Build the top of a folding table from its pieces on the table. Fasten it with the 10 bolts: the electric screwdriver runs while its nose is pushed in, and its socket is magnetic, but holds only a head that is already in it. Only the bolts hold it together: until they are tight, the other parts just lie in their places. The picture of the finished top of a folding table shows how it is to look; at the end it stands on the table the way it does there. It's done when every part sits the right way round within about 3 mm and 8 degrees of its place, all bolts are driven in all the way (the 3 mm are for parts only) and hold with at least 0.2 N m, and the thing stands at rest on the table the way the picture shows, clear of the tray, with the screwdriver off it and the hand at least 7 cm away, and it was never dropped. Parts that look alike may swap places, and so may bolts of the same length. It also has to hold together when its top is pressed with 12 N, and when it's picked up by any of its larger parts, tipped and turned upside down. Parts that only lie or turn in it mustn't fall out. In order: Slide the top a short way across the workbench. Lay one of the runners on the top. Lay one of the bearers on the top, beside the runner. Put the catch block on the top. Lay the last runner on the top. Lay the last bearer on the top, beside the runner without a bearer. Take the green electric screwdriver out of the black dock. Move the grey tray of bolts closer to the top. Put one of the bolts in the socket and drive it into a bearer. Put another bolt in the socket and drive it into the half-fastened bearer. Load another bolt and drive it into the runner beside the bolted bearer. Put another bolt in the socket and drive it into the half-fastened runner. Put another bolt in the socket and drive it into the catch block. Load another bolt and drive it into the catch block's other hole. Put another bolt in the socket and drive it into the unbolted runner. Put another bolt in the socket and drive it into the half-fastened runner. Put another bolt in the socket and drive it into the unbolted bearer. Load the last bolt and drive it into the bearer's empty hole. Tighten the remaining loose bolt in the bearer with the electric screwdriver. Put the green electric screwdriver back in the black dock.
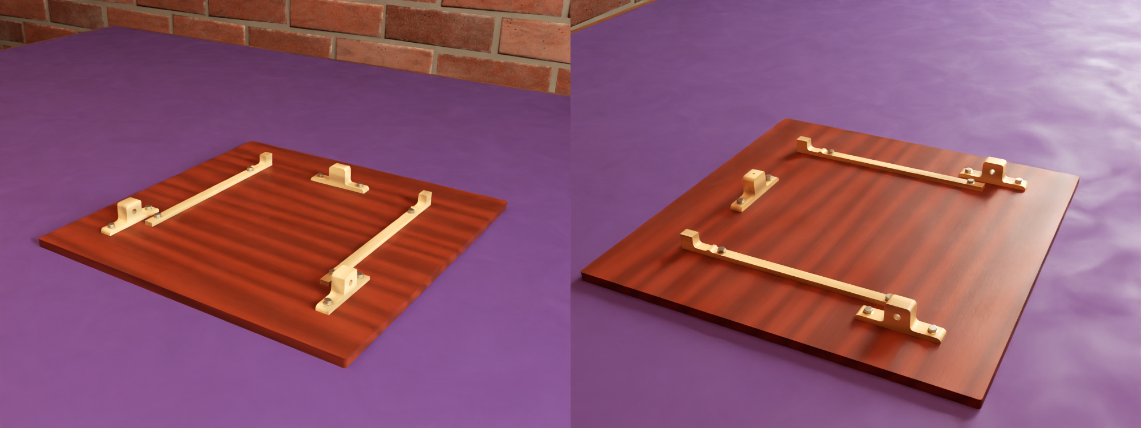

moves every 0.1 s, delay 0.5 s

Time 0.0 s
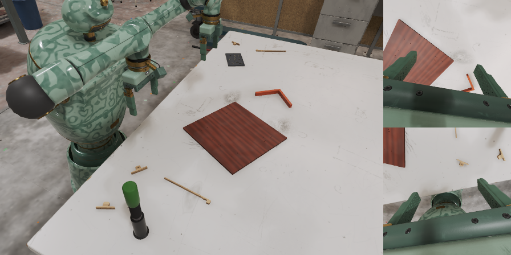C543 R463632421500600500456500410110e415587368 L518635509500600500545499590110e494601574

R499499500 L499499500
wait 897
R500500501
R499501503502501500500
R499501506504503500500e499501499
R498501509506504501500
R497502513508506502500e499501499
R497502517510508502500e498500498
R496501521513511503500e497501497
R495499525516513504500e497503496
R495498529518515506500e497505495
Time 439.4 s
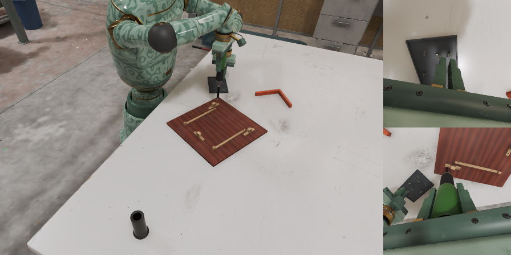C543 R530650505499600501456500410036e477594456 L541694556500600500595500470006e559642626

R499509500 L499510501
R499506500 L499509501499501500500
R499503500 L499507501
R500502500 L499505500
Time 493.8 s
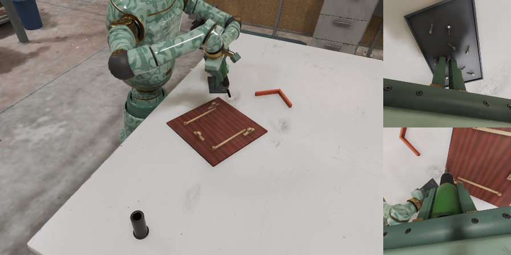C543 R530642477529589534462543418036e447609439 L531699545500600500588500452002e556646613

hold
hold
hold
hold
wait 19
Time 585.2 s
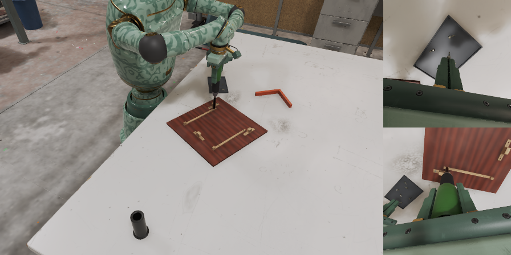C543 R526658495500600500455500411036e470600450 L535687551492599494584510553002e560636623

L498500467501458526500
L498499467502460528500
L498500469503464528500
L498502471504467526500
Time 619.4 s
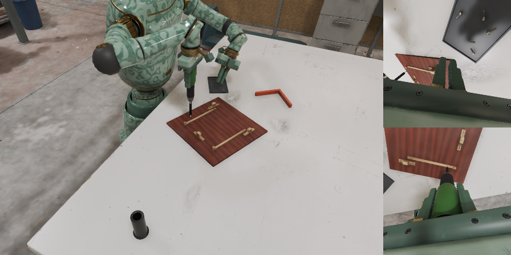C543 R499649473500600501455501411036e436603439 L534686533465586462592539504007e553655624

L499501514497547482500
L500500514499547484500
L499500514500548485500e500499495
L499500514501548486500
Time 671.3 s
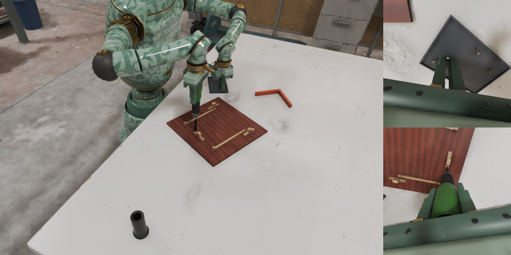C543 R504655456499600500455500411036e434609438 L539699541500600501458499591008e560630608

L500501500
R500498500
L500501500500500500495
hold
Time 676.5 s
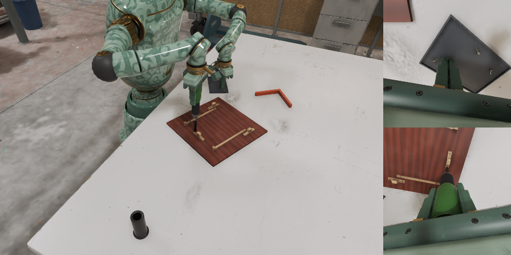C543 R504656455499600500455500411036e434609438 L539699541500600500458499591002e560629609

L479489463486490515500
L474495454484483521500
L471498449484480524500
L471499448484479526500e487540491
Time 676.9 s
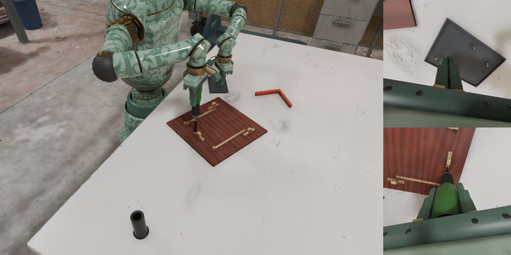C543 R504657456500600500455500411036e434610438 L538692540498600498467501594002e560627609

L473502452486481525500
L477506459489484521500
L481510468492488516500
L485515477495492511500
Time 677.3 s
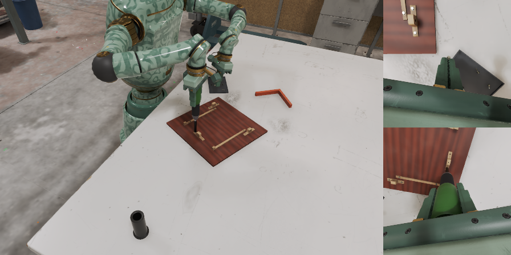C543 R504658456500600500455500411036e434610438 L529687525478595479454509588002e559632606

L491517487497496506500
L495516493
L497513497
L498510499
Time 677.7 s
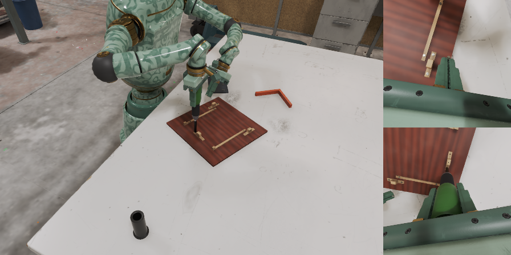C543 R504658456500600500455500411036e434610438 L518688505457578454430504572002e553647601

L500506500
L500504501
hold
hold
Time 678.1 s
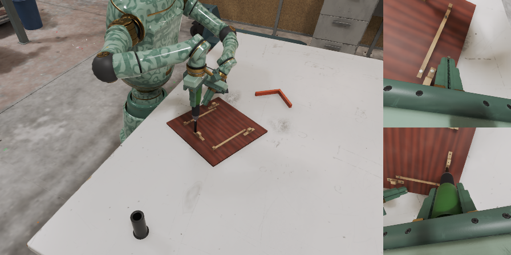C543 R504658455500600500455500411036e434610438 L514694498452570447425499566002e548655599

hold
hold
hold
hold
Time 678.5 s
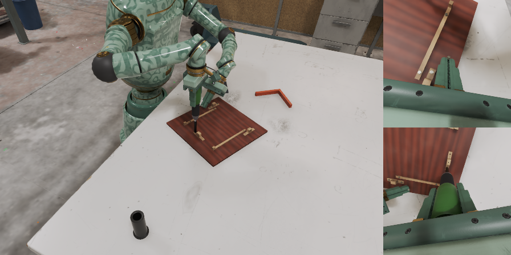C543 R504658456500600500455500411036e434610438 L513696497452570447425500566002e547656599

hold
hold
hold
hold
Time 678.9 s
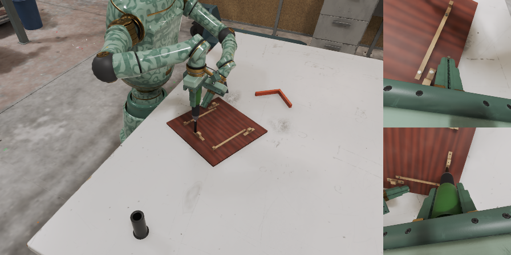C543 R504658456500600500455500411036e434610438 L513696497452570446425500566002e547656599

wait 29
R500502500
R500503500
R500504500
hold
R499504500
hold
hold
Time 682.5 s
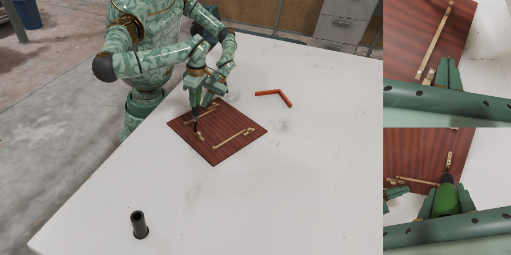C543 R504658456500600500455500411036e434610438 L513696497452570446425500566002e547656599

R500503500
hold
hold
hold
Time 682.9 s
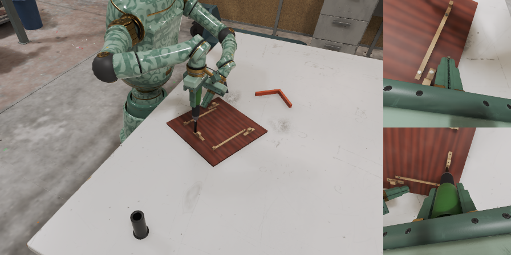C543 R504658456500600500455500411036e434610438 L513696497452570446425500566002e547656599

hold
hold
R500504500
hold
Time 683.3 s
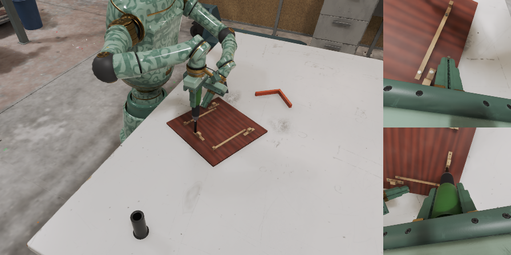C543 R504658456500600500455500411036e434610438 L513696497452570446425500566002e547656599

hold
R499503500
hold
hold
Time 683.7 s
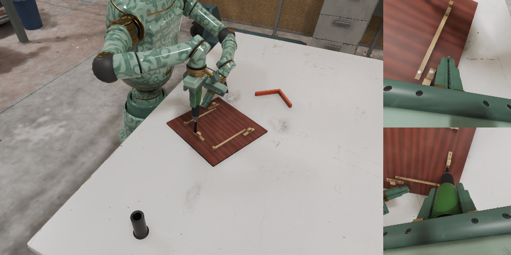C543 R504658456500600500456500410036e434610438 L513696497452570446425500566002e547656599

R499504500
hold
hold
hold
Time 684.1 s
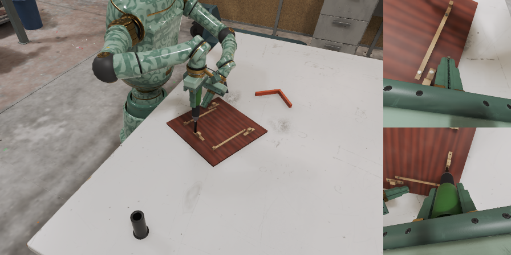C543 R504659456500600500455500411036e434610438 L513696497452570446425500566002e547656599

hold
hold
hold
hold
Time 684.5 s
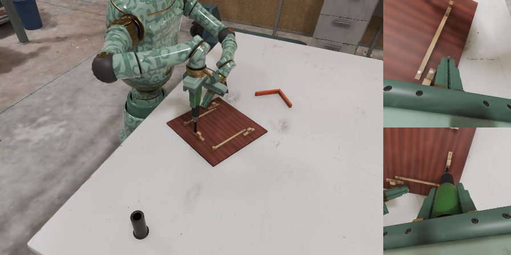C543 R504659456500600500455500411036e434611438 L513696497452570446425500566002e547656599

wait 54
R500503500
R500502500
R499500500
R499497500
R499492500
R499486501501500500500
R498479504502500499500
R498478509503500497500 L500502501500500500500
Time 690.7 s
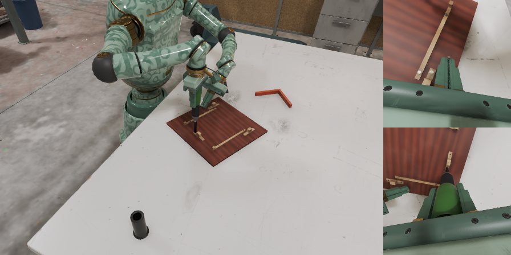C543 R504659456500600500455500411036e434610438 L513696497452570446425500566002e547656599

R497479515505500494500 L500500501499500501500
R495479521508500492500 L501497501498500502500
R493480528511500491500 L500492501496500503500
R493483532513500489500 L499487501494500505500
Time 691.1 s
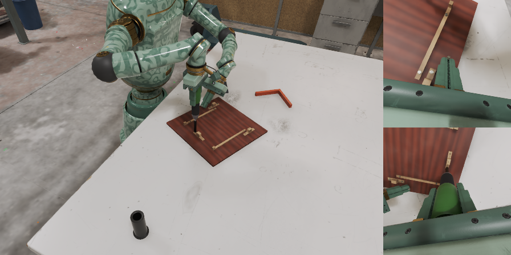C543 R504655456500600501455501411036e434609438 L513696497452570447425500566002e547656599

R493486533513500489500 L500486501494500506500
R494490532513500489500 L501486501494500506500
R496492527511500491500 L500487501494500505500
R497495520508500493500 L500489500495500504500
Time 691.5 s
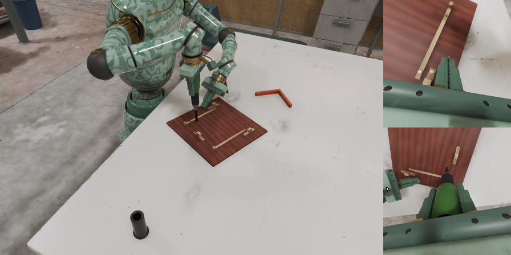C543 R502647461508599508456511411036e430607438 L513696497451568446425500566002e547657600

R499498514505500496500 L500492500496500503500
R500501508 L500495500
R500501504501499499500 L500497501499500501500
hold
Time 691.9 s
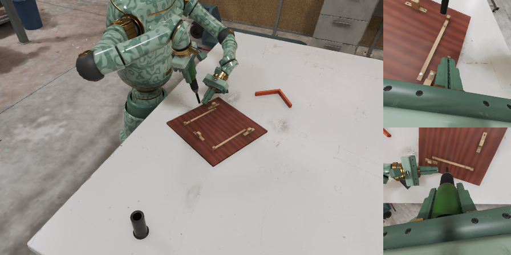C543 R500641475523594526459534415036e421610439 L513690498446559440425499566002e547659603

hold
L499499500
hold
hold
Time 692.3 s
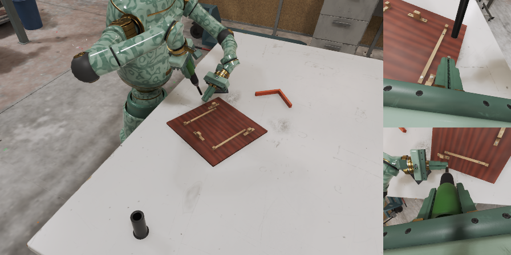C543 R499641481529590533462543418036e418611439 L514687498444554437425500566002e546660605

hold
hold
hold
hold
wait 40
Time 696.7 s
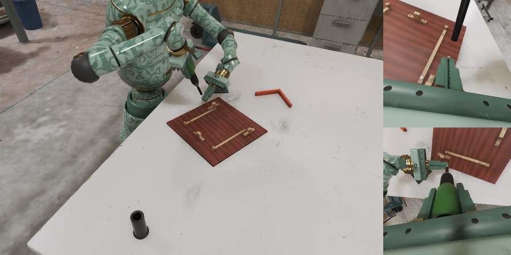C543 R499641481530589534463543418036e417611439 L514686498444553437425500566002e546660605

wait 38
R500500501
R501503502
R501507503
R502511504
R503512505
R503510505
R502508504
R502507503
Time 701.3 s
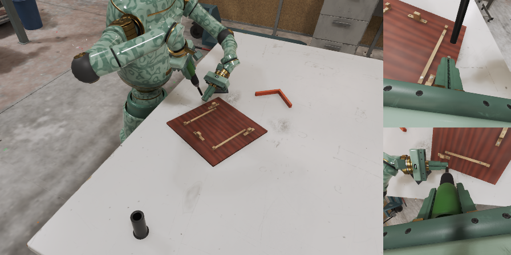C543 R500642482530589534463543418036e418611439 L514686498444553437425500566002e546660605

R501505503
R501504503 L499497500
R501504503
hold
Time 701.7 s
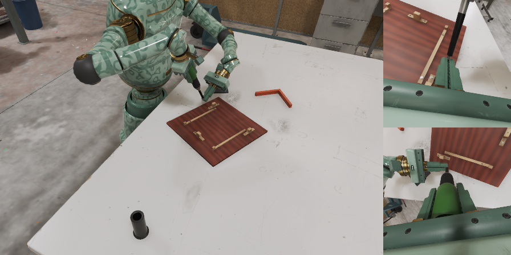C543 R501648483530589534463543418036e419612439 L514686498444553437425500566002e546660605

hold
hold
R499499501
R498497500
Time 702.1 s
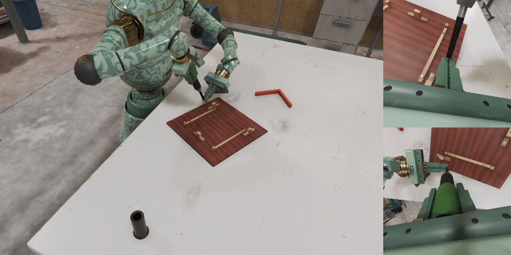C543 R502650484530589534463544418036e419613439 L514687498444554437425499566002e547660605

R498496500
hold
hold
hold
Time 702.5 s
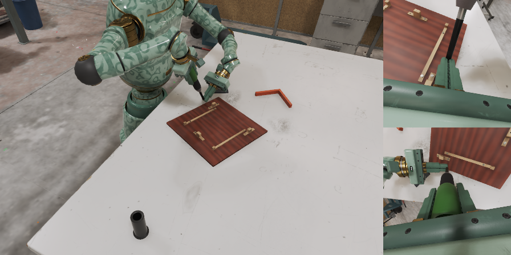C543 R502650484530589534463543418036e420613439 L514687498444554437425500567002e547660605

hold
hold
hold
hold
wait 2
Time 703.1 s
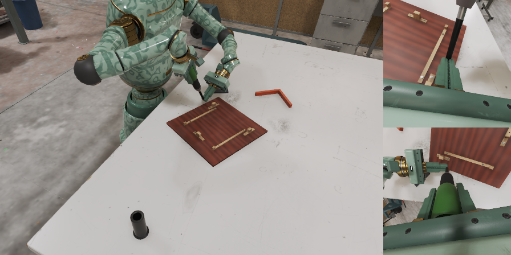C543 R501649484530589534463543418036e419613439 L514687498444553437425500567002e547660605

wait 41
L499499500499500500514
L499499500499500500507
hold
L500500501500500501497
L500499501
R499497500 L502498502
R499495498 L503495505499501498500
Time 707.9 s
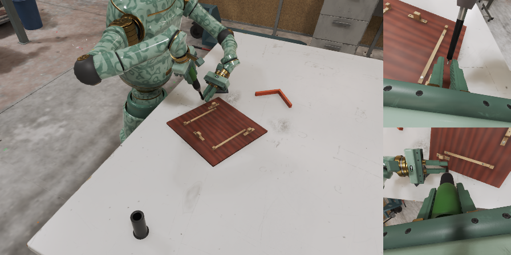C543 R501649484529589534463543418036e419613439 L514686498444553437425500567015e547660605

R498493496500500501500 L506494508498503494500
R499492490497500503500e503493500 L509494512495508489500
R500491482494501505500 L510494515491514482504
R504492478493500505500 L509496515487520475500
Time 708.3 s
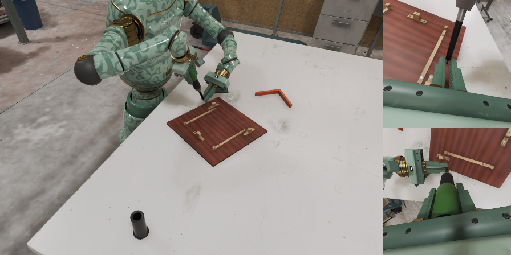C543 R501649484530589534463543418036e419613439 L514686498443553437425500567009e546660605

R507496471492500506500 L508500514485526468500
R509498465491500508500 L509501514484531465500
R510498462490500509500 L508501514483534464500
R511498461489500509500 L507502514484535466500e505497500
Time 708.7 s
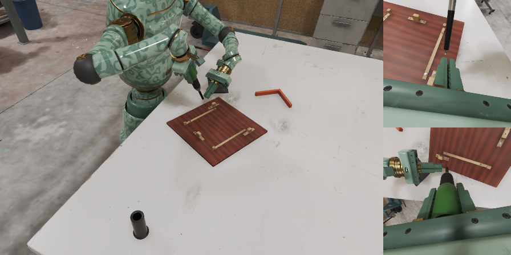C543 R501647481528590533462542418036e419612439 L517684501444556438432512572003e548658607

R511499461489500509500e524490501 L508502514485537466500
R511501464489500508500 L508502515486539467500
R509501470491500507500 L508501515487540469500
R506503477493501505500 L508502515489541470500
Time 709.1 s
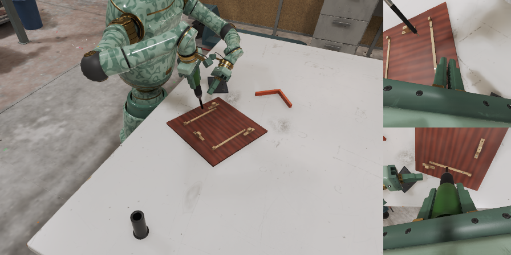C543 R504646468517596522458527413036e426609438 L521684507450567446480552583007e550655609

R504505483495500503500 L509502515490543471500
R502504491497500502500 L508501515491544473500
R500503497 L508501515492545474500e502496496
L508501515494546476500
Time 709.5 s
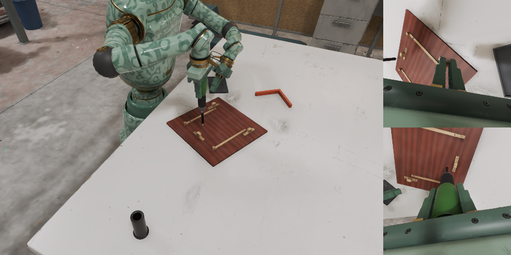C543 R509646452504600507456508411036e435606438 L524685513459579455551561560007e552653610

L508502514495546478500
L508501514496548479500
L508501515498549480500
L508500515499549482500e501497496
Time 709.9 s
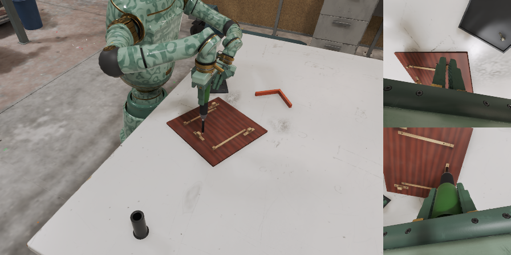C543 R511649446499600501455500411036e440605439 L528686520468588466594535503007e553650610

L508500515500549484500
L509501515501549485500
L508501515503549487500
L508503514504546489500e498501496
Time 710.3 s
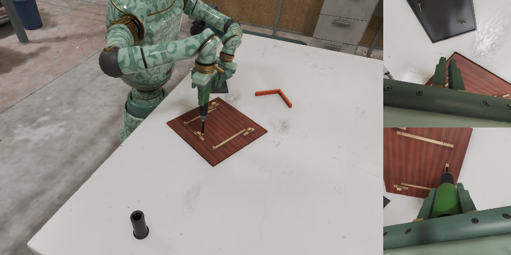C543 R511649446499600501455500411036e440606439 L532687526479595478578503437007e554648608

L506506511504539491500
L504510508503529494500
L503512506503519496500
L502511504502510498500
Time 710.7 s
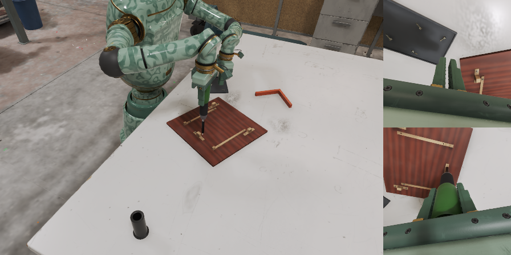C543 R511649446499600501455500411036e440606439 L536687532490599490516492402007e555647607

L500508502
L500505501
hold
L499500500
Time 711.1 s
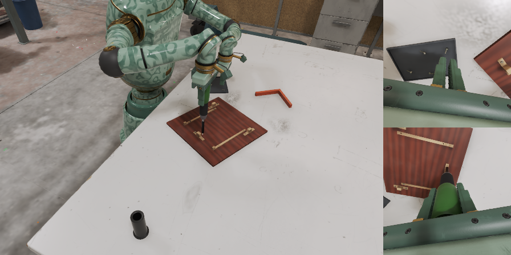C543 R511649446499600501455500411036e440606439 L539690536498600499463498407007e554648607

hold
hold
hold
hold
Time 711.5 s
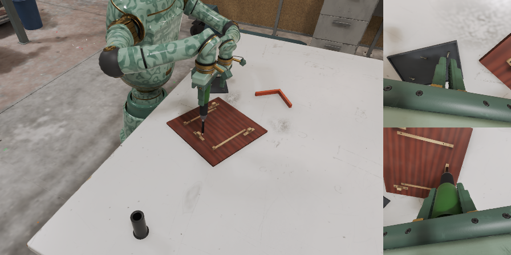C543 R511649446499600501455500411036e440606439 L539694536499600500458500409007e552651607

hold
hold
hold
hold
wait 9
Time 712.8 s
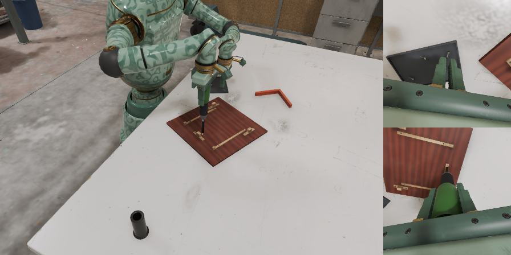C543 R511649446499600501455500411036e440606439 L539694536499600500459500409007e552651607

hold
hold
hold
hold
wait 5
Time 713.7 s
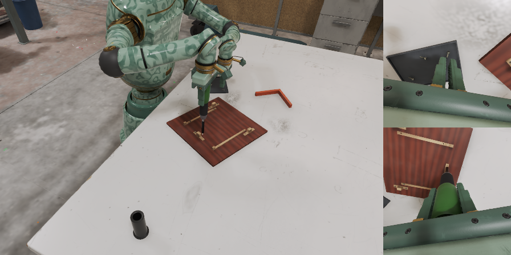C543 R511649446499600501455500411036e440606439 L539694536499600500459500409007e552651607

hold
hold
hold
hold
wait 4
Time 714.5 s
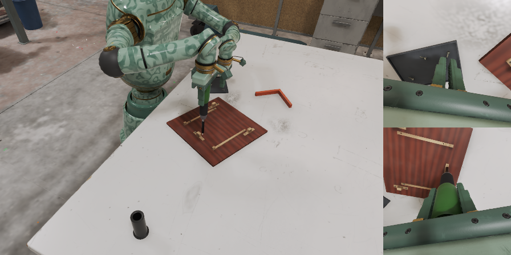C543 R511649446499600501455500411036e440606439 L539694536499600500459500409007e552651607

hold
hold
hold
hold
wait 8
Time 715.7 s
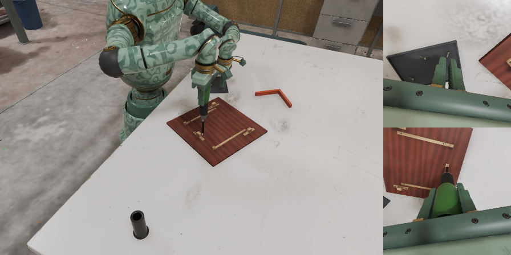C543 R511649446499600501455500411036e440606439 L539694536499600500459500409007e552651607

hold
hold
hold
hold
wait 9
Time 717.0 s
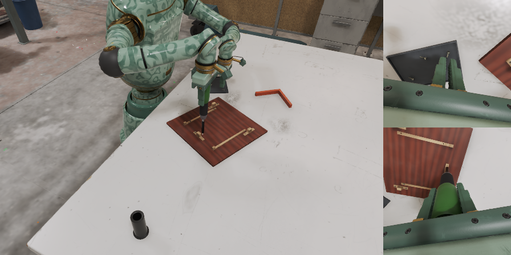C543 R511649446499600501455500411036e440606439 L539694536499600500459500409007e552651607

hold
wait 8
R500500501 L500500501
R499504501 L500502501
R499507501 L499505500
